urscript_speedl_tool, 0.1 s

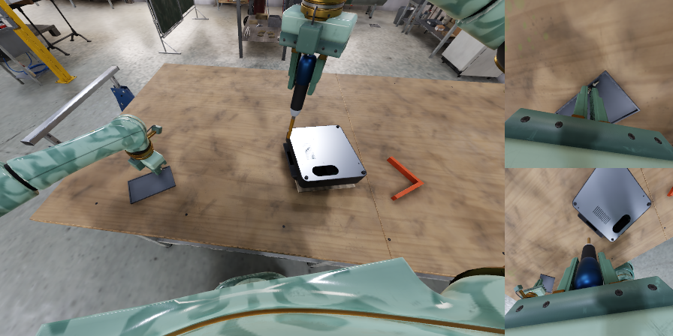R 108 203 357, 0 100 1, 87 0 -49, 35. L -349 510 335, -15 98 8, 86 17 -49, 6. Base. Head -9 56. Camera 530, 0 83 56, 100 0 0

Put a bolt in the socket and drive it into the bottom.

speedl(in_tool([0.000, 0.000, 0.000, 0.00, 0.00, 0.00]), a=5) # right
rq_move(255) # right
speedl(in_tool([-0.010, 0.016, -0.009, 0.00, 0.00, 0.00]), a=5) # left
rq_move(239) # left
set_base([0.000, 0.000, 0.00])
set_head([0.00, 0.00])
